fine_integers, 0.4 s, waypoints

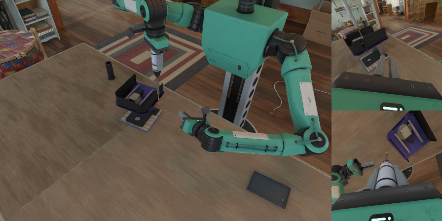R 547 -95 379, 0 0 -100, -34 -94 0, 36. L 521 23 157, -35 -91 -23, -81 42 -41, 12. Base. Camera 1095 444 883, -52 -48 -70, -66 75 -2
54709,-9529,37859,-30911,5439,-12,3636,52115,2290,15674,7329,-18165,11297,1177,0,0,0

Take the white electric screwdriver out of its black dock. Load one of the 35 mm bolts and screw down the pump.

58046,-18667,37740,-30936,5450,-27,2636,51453,1361,14390,3369,-22338,12789,1477,0,27,1
